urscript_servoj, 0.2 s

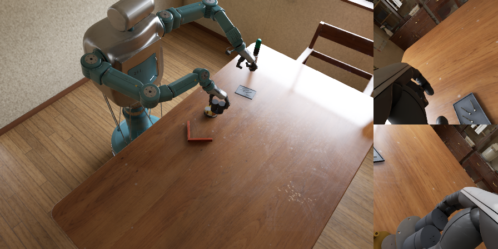R joints 84 -12 -84 67 41 -72 60, 538 166 880, -1 0 -100, 93 38 -1, 60, tips 16 8 125, 24 83 125, 7 83 125. L joints 87 80 -81 110 57 -65 57, 521 442 933, 0 0 -100, -94 -34 0, 26, tips 16 -18 107, 16 -75 107, 6 -44 74. Torso joints 254. Base. Camera 1081 -728 2031, -40 47 -79, 75 66 1
servoj([1.4664, -0.2010, -1.4716, 1.1746, 0.7141, -1.2610, 1.0489]) # right
rq_move(95) # right
set_thumb([0.016, 0.008, 0.125]) # right
set_index([0.024, 0.083, 0.125]) # right
set_middle([0.007, 0.083, 0.125]) # right
servoj([1.5268, 1.3954, -1.4067, 1.9155, 0.9872, -1.1425, 0.9951]) # left
rq_move(185) # left
set_thumb([0.016, -0.018, 0.107]) # left
set_index([0.016, -0.075, 0.107]) # left
set_middle([0.006, -0.044, 0.074]) # left
set_torso([0.254])
set_base([0.000, 0.000, 0.0000])

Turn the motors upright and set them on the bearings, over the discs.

servoj([1.5016, -0.1887, -1.4983, 1.1451, 0.7681, -1.1975, 1.0089]) # right
rq_move(135) # right
set_thumb([0.017, 0.032, 0.122]) # right
set_index([0.022, 0.072, 0.124]) # right
set_middle([0.007, 0.071, 0.123]) # right
servoj([1.5249, 1.3959, -1.4081, 1.9163, 0.9852, -1.1404, 0.9971]) # left
set_middle([0.006, -0.044, 0.073]) # left
set_torso([0.255])
